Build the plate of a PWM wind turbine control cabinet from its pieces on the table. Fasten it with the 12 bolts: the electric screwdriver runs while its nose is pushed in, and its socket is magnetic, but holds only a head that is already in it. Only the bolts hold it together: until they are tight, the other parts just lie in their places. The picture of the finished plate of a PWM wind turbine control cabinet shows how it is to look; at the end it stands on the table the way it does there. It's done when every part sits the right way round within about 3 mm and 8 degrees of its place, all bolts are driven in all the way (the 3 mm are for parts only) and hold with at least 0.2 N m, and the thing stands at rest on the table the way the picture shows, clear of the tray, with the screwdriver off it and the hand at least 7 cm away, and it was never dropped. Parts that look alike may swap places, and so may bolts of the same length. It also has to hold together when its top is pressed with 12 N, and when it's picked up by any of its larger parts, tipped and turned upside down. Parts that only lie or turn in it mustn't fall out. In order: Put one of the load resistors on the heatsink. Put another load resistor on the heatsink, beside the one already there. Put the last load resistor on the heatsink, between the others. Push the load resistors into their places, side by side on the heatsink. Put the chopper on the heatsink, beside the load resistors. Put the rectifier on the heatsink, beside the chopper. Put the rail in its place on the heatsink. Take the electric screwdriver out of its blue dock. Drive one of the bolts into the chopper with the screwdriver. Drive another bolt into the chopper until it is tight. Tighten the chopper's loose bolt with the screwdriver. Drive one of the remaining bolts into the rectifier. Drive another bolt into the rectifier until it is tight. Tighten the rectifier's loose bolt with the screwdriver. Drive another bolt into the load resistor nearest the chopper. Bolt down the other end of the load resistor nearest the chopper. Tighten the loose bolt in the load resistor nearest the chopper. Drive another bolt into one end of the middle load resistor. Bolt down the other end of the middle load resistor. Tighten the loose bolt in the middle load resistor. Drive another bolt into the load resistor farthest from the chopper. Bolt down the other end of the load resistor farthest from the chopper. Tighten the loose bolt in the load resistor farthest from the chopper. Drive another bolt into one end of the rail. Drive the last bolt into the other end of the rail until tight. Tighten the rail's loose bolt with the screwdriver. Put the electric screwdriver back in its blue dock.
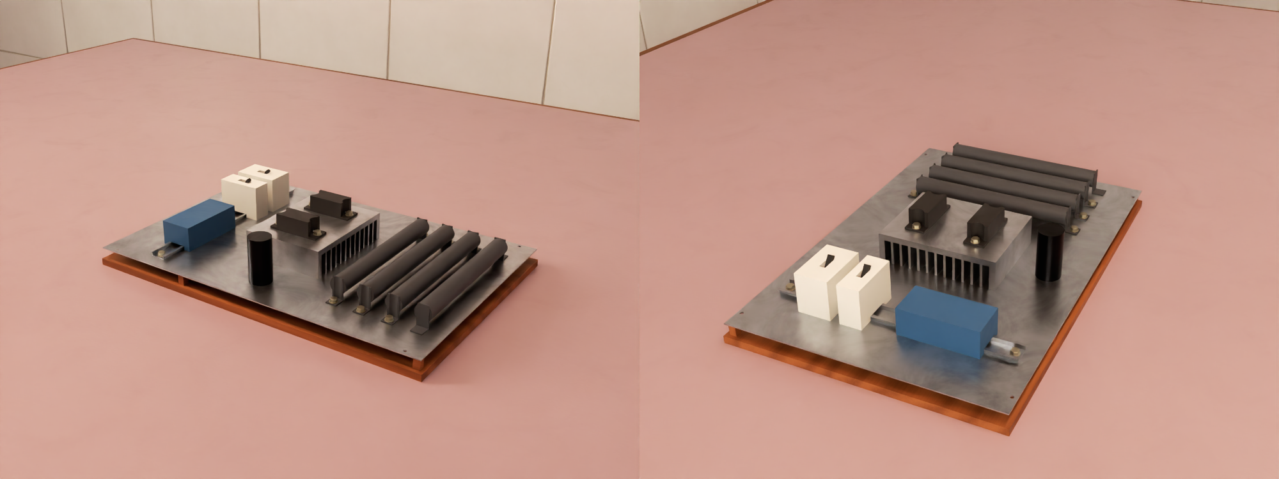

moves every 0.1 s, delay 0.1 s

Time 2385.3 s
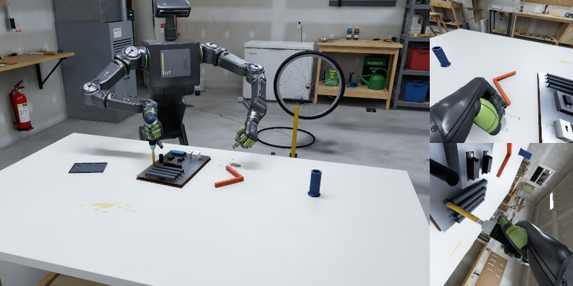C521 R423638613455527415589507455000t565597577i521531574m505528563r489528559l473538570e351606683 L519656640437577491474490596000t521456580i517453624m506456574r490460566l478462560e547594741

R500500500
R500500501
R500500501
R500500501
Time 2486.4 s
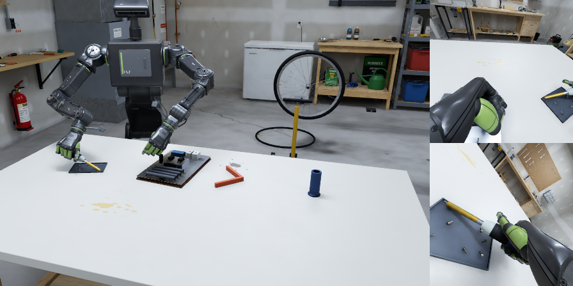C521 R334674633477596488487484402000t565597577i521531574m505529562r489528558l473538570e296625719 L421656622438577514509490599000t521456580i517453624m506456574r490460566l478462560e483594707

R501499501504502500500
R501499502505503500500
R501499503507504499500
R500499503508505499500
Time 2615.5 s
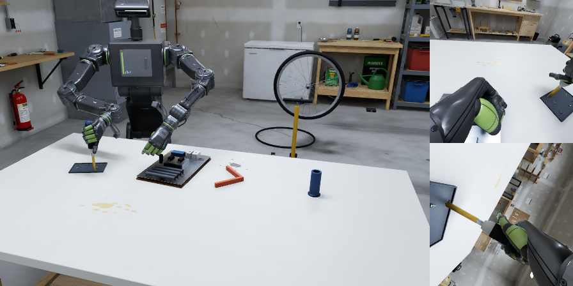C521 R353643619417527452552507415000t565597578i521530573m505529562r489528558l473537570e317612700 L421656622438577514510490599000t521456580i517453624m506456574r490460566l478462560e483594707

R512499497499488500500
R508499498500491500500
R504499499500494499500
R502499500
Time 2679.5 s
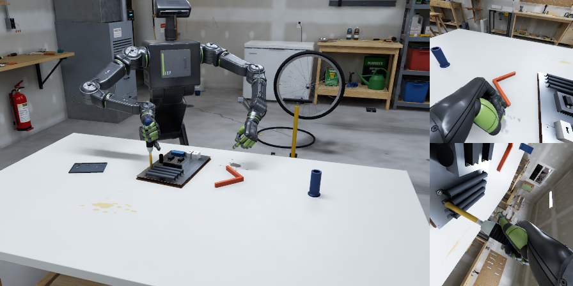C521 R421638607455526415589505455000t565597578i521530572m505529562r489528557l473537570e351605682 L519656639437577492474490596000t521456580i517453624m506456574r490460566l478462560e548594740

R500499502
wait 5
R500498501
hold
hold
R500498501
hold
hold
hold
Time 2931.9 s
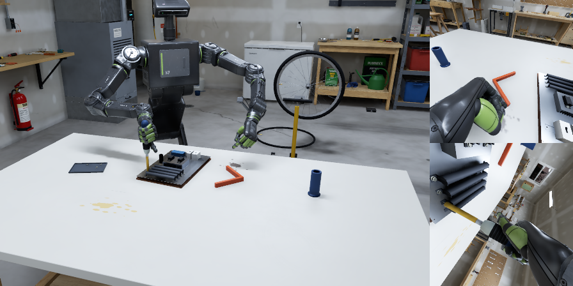C521 R418638602455526415589505454000t565596578i521530571m505529561r489528556l473537570e353620690 L518656640437577491474490596000t521456580i517453624m506456574r490460566l478462560e546594741

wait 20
R501499502
hold
R500500501
R499499500
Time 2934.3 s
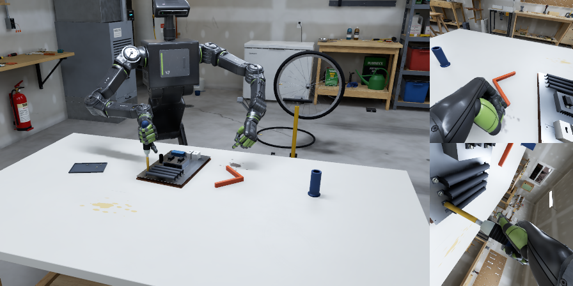C521 R419639602455526415589505454000t565596578i521530571m505529561r489528556l473537570e353621690 L518656640437577491474490596000t521456580i517453624m506456574r490460566l478462560e546594741

R500499500
hold
R501499501
hold
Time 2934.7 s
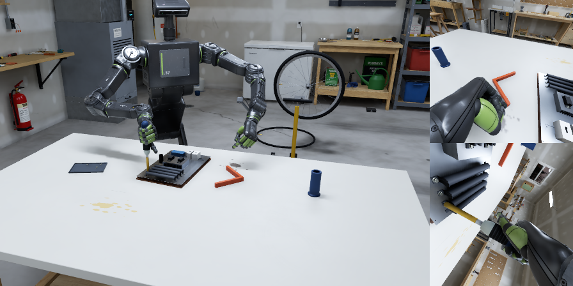C521 R419639602455526415589505455000t565596578i521530571m505529561r489528556l473537570e353620690 L518656640437577491474490596000t521456580i517453624m506456574r490460566l478462560e546594741

R500499502
R500499503
hold
R500498502
R499498501
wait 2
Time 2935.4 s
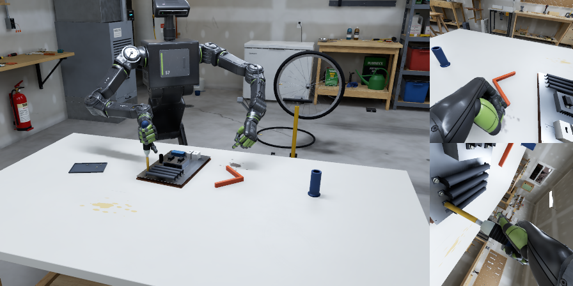C521 R418639602455526415589505455000t565597578i521530571m505529561r489528556l473537570e353621690 L518656640437577491474489596000t521456580i517453624m506456574r490460566l478462560e546594741

R500499501
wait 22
R500499500
R500501500
hold
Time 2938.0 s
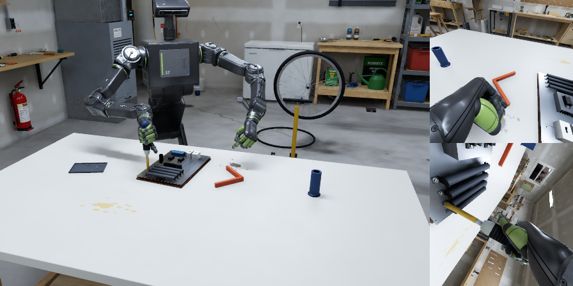C521 R418639602455526415589505455000t565597578i521530571m505529561r489528556l473537570e353621690 L518656640437577491474490596000t521456580i517453624m506456574r490460566l478462560e546594741

R499502500
R499503500
hold
R500503501
hold
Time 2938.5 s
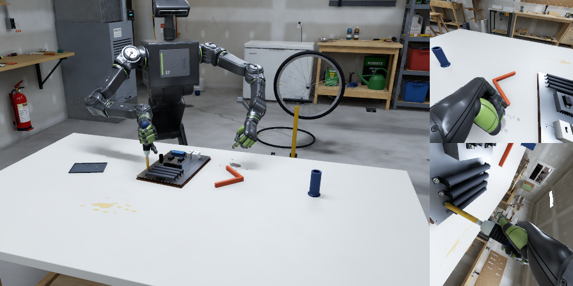C521 R418639601455527415589505455000t565597578i521530571m505529561r489528556l473537570e353621690 L518656640437577491474490596000t521456580i517453624m506456574r490460566l478462560e546594741

hold
hold
hold
hold
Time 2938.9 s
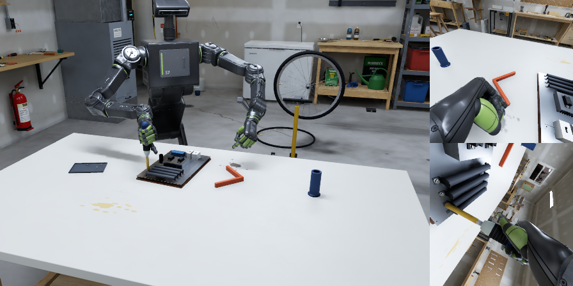C521 R418640601455527415589505455000t565596578i521530571m505529561r489528556l473537570e353621690 L518656640437577491474490596000t521456580i517453624m506456574r490460566l478462560e546594741

hold
hold
R499502501
hold
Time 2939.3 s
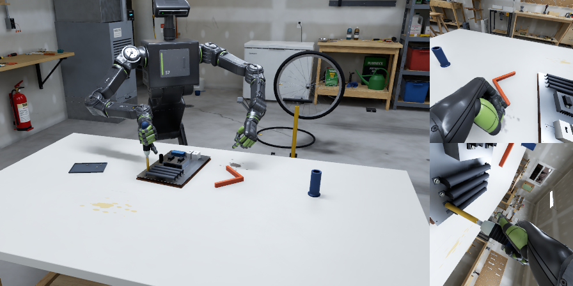C521 R419640601455527415589505455000t565596578i521530571m505529561r489528556l473537570e353621690 L518656640437577491474490596000t521456580i517453624m506456574r490460566l478462560e546594741

hold
hold
hold
hold
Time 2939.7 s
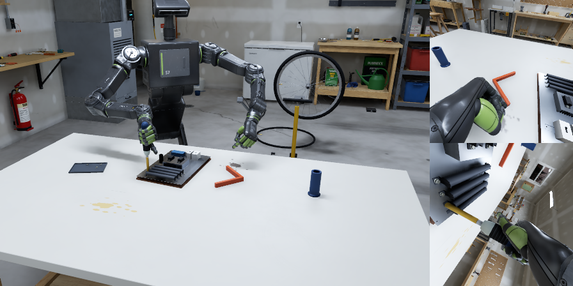C521 R418640601455527415589505455000t565596578i521530571m505529561r489528556l473537570e353621690 L518656640437577491474490596000t521456580i517453624m506456574r490460566l478462560e546594741

hold
hold
hold
hold
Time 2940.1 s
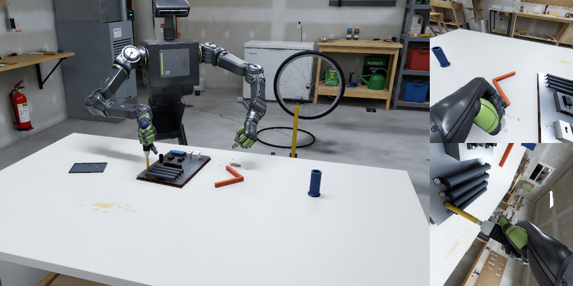C521 R418640601455527415589505455000t565597578i521530571m505529561r489528556l473537570e353621690 L518656640437577491474490596000t521456580i517453624m506456574r490460566l478462560e546594741

hold
hold
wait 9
R500500501
R500498501
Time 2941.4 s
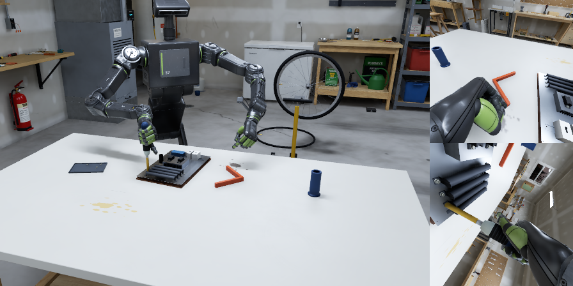C521 R418640601455527415589505455000t565597578i521530571m505529561r489528556l473537570e353621690 L518656640437577491474490596000t521456580i517453624m506456574r490460566l478462560e546594741

R500496502
R500496502
R501495502
R500493503
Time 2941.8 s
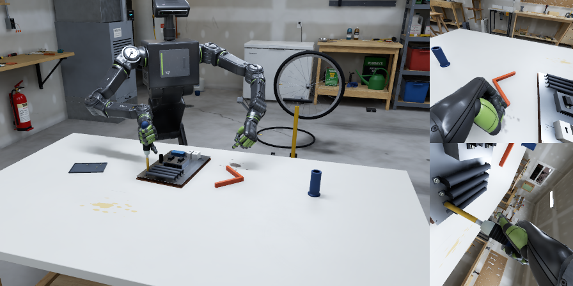C521 R419639601455526415589505455000t565596578i521530571m505529561r489528556l473537570e353621690 L518656639437577491474489596000t521456580i517453624m506456574r490460566l478462560e546594741

R500492502
R500491502
R500491501
R500488501
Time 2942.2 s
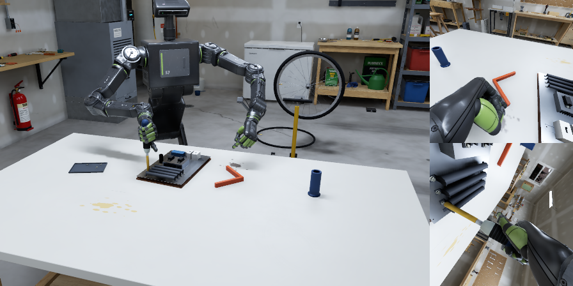C521 R419637602455526415589505455000t565596578i521530571m505529561r489528556l473537570e353620690 L518656640437577491474490596000t521456580i517453624m506456574r490460566l478462560e546594741

R500488501
R500492501
hold
hold
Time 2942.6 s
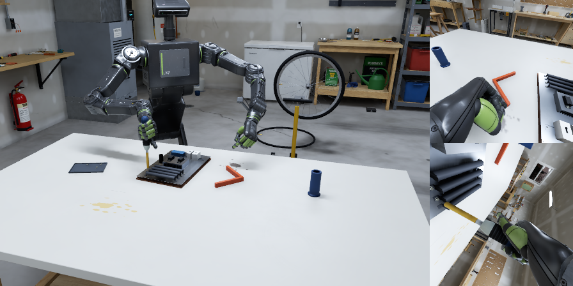C521 R419634602455526415589505454000t565596578i521530571m505529561r489528556l473537570e353619689 L518656640437577491474490596000t521456580i517453624m506456574r490460566l478462560e546594741

hold
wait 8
R504493504500502500500
R509485507500505500500e513500492
R517481512500510500500
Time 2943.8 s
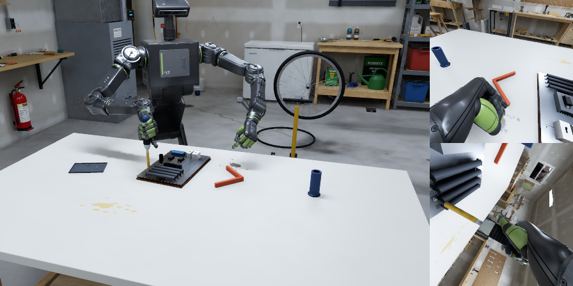C521 R420632603453526415588505453000t565596578i521530571m505529561r489528556l473537570e353619689 L518656640437577491474490596000t521456580i517453624m506456574r490460566l478462560e546594741

R524484517501514500500
R530488521501517500500
R532490522500518500500
R533493524500519500500
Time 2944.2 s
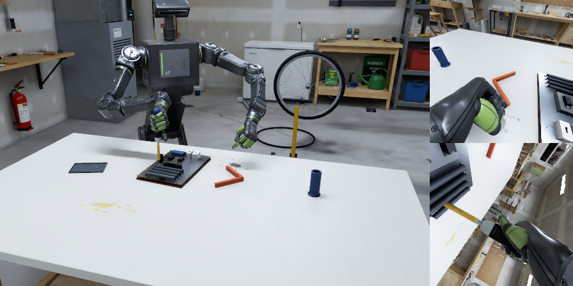C521 R429626610436526427576505435000t565596578i521530571m505529561r489528556l473537570e369623685 L518656640437577491474489596000t521456580i517453624m506456574r490460566l478462560e546594741

R533494524500519499500
R532494523500518499500
R529494521500517500500
R525494518500514500500
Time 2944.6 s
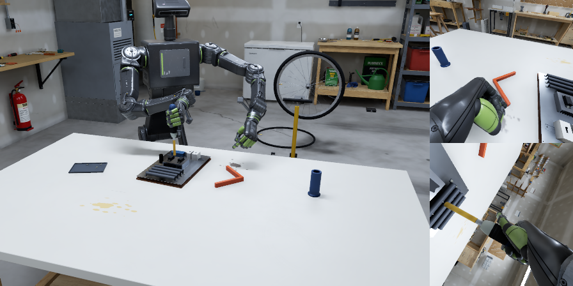C521 R443624621419526447556505417000t565596578i521530571m505529561r489528556l473537570e395625684 L518656640437577491474490596000t521456580i517453624m506456574r490460566l478462560e546594741

R520494515500511500500
R512496510501507500500
R504498505500503499500
hold
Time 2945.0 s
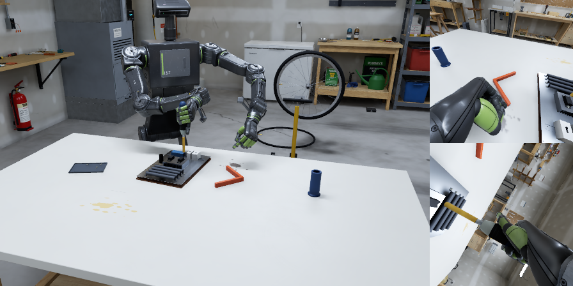C521 R450623627412525459543505410000t565596578i521530571m505529561r489528556l473537570e411622687 L519656640437577491474490596000t521456580i517453624m506456574r490460566l478462560e546594741

hold
hold
hold
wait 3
B500499499
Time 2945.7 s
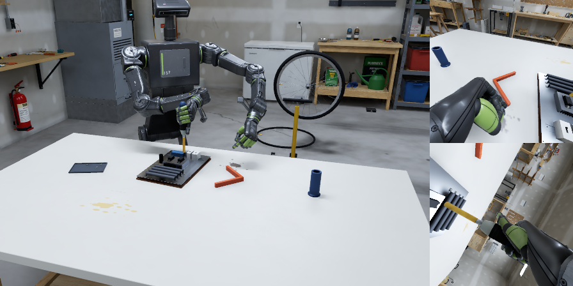C521 R450623627412525459543505410000t565596578i521530571m505529561r489528556l473537570e411622687 L519656640437577491474490596000t521456580i517453624m506456574r490460566l478462560e546594741

B497492490
B492480474
B487468457
B483458445
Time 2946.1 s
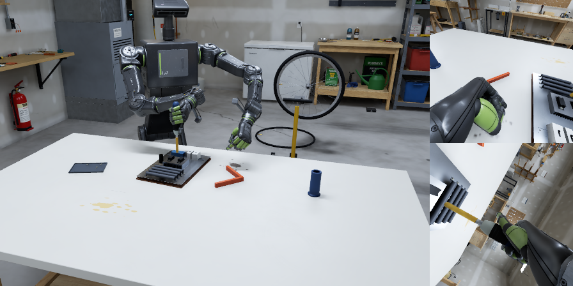C521 R438623626410525464539505408000t565596578i521530571m505529561r489528556l473537570e404622687 L507656635436577494479489597000t521456580i517453624m506456574r490460566l478462560e541594737

B480452437
B479449434
B480452436
B482457443
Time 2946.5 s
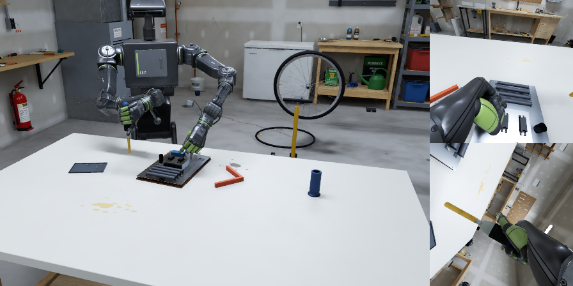C521 R384623628405526482520505402000t565596578i521530571m505529561r489528556l473537570e366622694 L454655624437577507498490599000t521456580i517453624m506456574r490460566l478462560e510593718

B486466454
B491477469
B496490486
hold
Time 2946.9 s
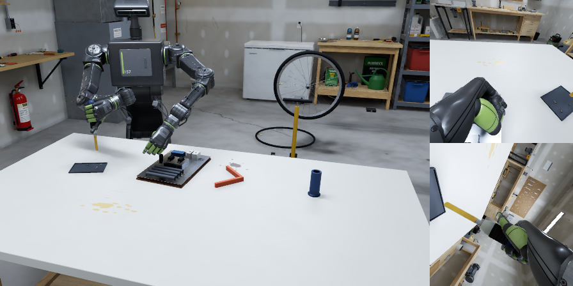C521 R352623635404526493508505400000t565596578i521530571m505529561r489528556l473537570e340622704 L421655623438577514510490599000t521456580i517453624m506456574r490460566l478462560e485594707

hold
hold
hold
hold
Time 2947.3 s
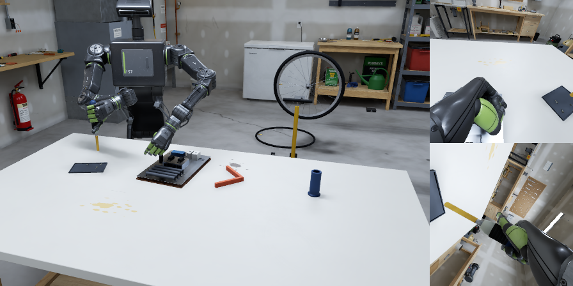C521 R355623634403525493509505400000t565596578i521530571m505529561r489528556l473537570e339622704 L423656622438577514509489599000t521456580i517453624m506456574r490460566l478462560e484594707

hold
hold
hold
hold
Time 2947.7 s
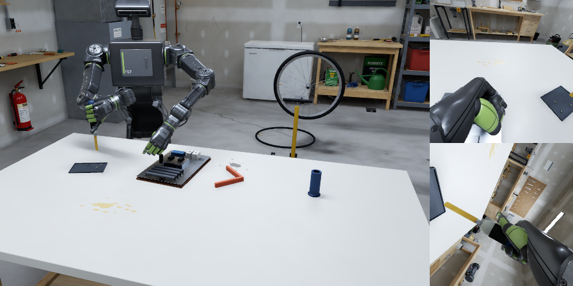C521 R353623635404525493508505400000t565596578i521530571m505529561r489528556l473537570e339622705 L422656623438577514509490599000t521456580i517453624m506456574r490460566l478462560e484594707

hold
hold
hold
hold
hold
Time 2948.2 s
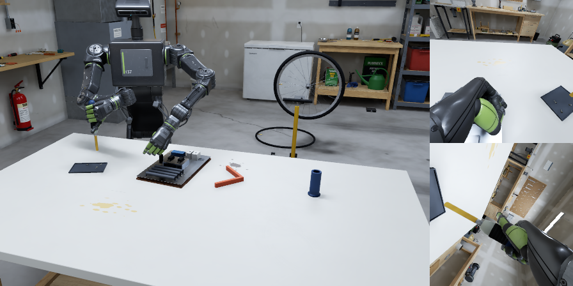C521 R354623635404525493509505400000t565596578i521530571m505529561r489528556l473537570e339622705 L422656623438577514509490599000t521456580i517453624m506456574r490460566l478462560e484594707

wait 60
R499500501
R498507500
R496516499
R495523498
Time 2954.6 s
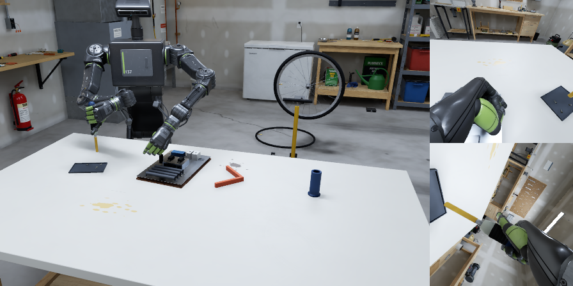C521 R353625634404525493509505400000t565596578i521530571m505529561r489528556l473537570e339622705 L422656623438577514509490599000t521456580i517453624m506456574r490460566l478462560e484594707

R495525498
R496522498500500499500
R497517499
R498508500
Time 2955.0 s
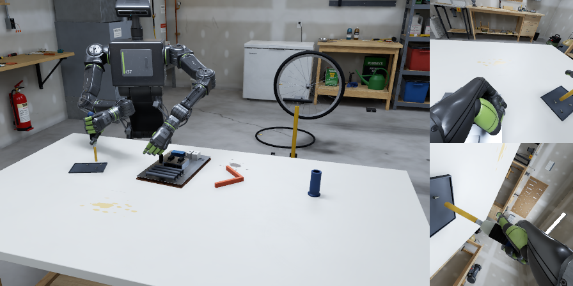C521 R352636633404526493508505400000t565596578i521530571m505529561r489528556l473537570e339625707 L422656623438577514509490599000t521456580i517453624m506456574r490460566l478462560e484594707

R499502501
hold
hold
hold
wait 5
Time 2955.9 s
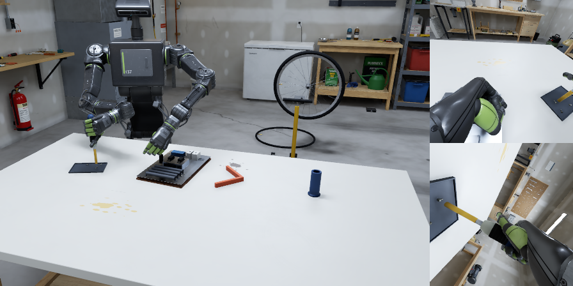C521 R352638633404526493508505400000t565596578i521530571m505529561r489528556l473537570e339626708 L422656623438577514509490599000t521456580i517453624m506456574r490460566l478462560e484594707

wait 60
R499501501
R499505501500500499500
R499507501
R498506500
R498504500500500499500
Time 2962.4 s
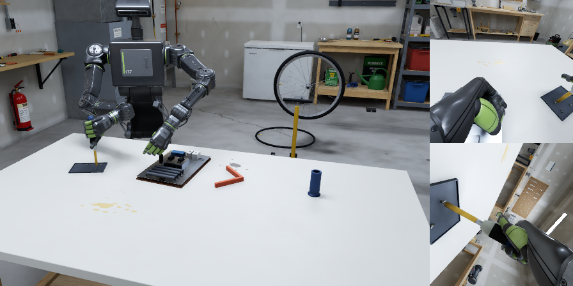C521 R351640633404526493508505400000t565596578i521530571m505529561r489528556l473537570e339627709 L422656623438577514509490599000t521456580i517453624m506456574r490460566l478462560e484594707

R499502501
R500501501
R500501501500500499500
hold
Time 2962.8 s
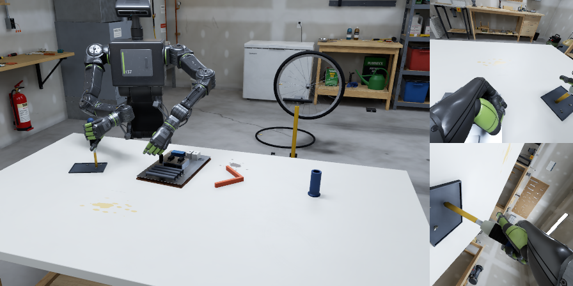C521 R351642632404526493508505400000t565596578i521530571m505529561r489528556l473537570e339627709 L422656623438577514509490599000t521456580i517453624m506456574r490460566l478462560e484594707

hold
R499500501
hold
hold
hold
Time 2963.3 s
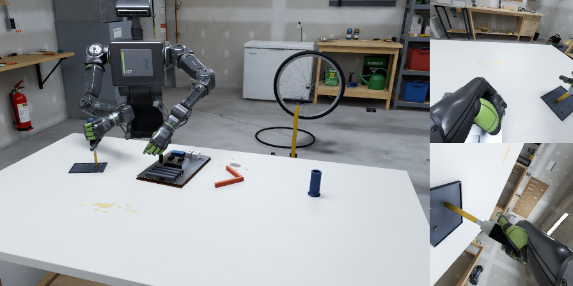C521 R351642632404527493508505400000t565596578i521530571m505529561r489528556l473537570e340627709 L422656623438577514509490599000t521456580i517453624m506456574r490460566l478462560e484594707

hold
hold
hold
hold
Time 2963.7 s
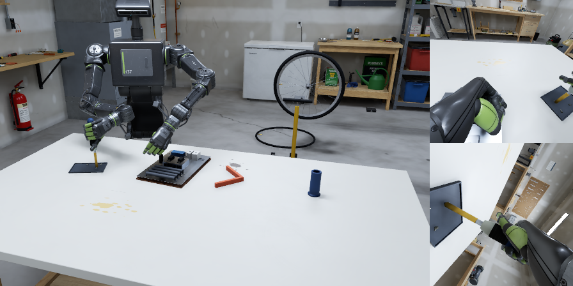C521 R351642632404527493508505400000t565596578i521530571m505529561r489528556l473537570e340627709 L422656623438577514509490599000t521456580i517453624m506456574r490460566l478462560e484594707

hold
hold
R499499501
R499499500500498500500
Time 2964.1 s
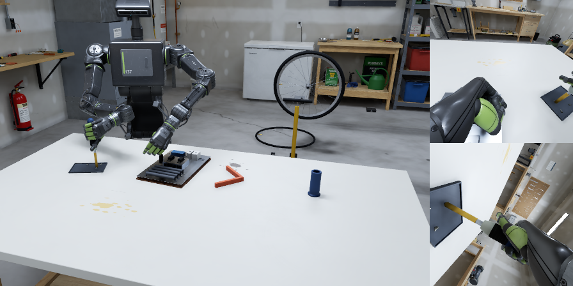C521 R351642632404527493508505400000t565596578i521530571m505529561r489528556l473537570e340627709 L422656623438577514509490599000t521456580i517453624m506456574r490460566l478462560e484594707

R498499498500494500500
R498499496500490500500
R498499494500487500500
R498499493500485500500
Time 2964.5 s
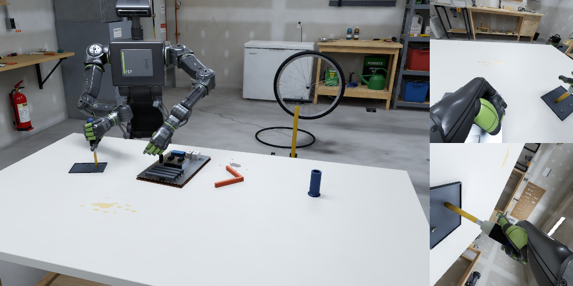C521 R351642631405527486517505402000t565596578i521530571m505529561r489528556l473537570e336628710 L422656623438577514509490599000t521456580i517453624m506456574r490460566l478462560e484594707

R498499492500484500500
R499499492499483500500
R499499492499482500500e473498504
R500499492500482500500
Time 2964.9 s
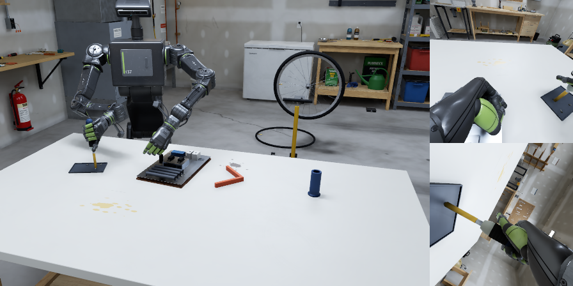C521 R351642626411527463539505408000t565596578i521530571m505529561r489528556l473537570e326630712 L422656623438577514509490599000t521456580i517453624m506456574r490460566l478462560e484594707

R500499492500483500500
R501499493500483500500
R501499493499482500500
R502499493499482500500
